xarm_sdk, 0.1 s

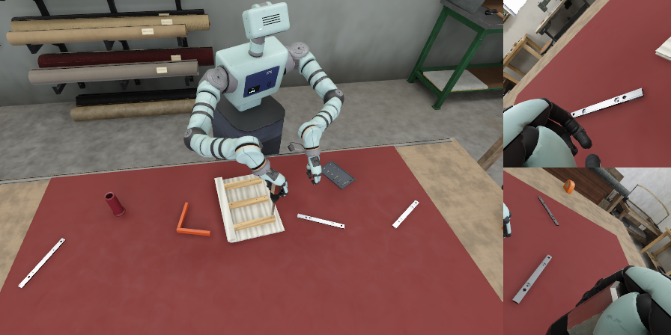R 645 -289 222, -4 8 -100, 87 50 1, 26, tips 13 19 104, 18 57 105, 3 58 105. L 612 -70 95, 0 0 -100, -98 21 0, 3, tips 14 -28 90, 15 -51 92, 6 -37 62. Base. Camera 1072 -676 981, -55 37 -75, 54 84 1
right.set_servo_cartesian([644.5, -289.2, 222.2, 179.7, -4.9, 120.1])
right.set_gripper_position(279)
right.move_thumb(13.1, 18.6, 104.1)
right.move_index(18.4, 57.1, 105.4)
right.move_middle(3.4, 58.2, 105.3)
left.set_servo_cartesian([611.7, -69.5, 95.1, -179.9, 0.3, -101.8])
left.set_gripper_position(32)
left.move_thumb(14.4, -28.2, 90.5)
left.move_index(15.3, -50.6, 92.1)
left.move_middle(5.6, -37.0, 61.8)
base.move(0.0, 0.0, 0.0)

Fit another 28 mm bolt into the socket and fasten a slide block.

right.set_servo_cartesian([644.1, -288.9, 221.2, 179.7, -4.9, 120.1])
right.set_gripper_position(125)
right.move_thumb(14.5, 38.6, 98.1)
right.move_index(17.3, 43.5, 101.3)
right.move_middle(3.5, 50.9, 102.9)
left.set_gripper_position(27)
left.move_thumb(14.5, -28.4, 90.0)
left.move_index(15.3, -50.5, 92.1)
left.move_middle(5.6, -36.5, 61.3)
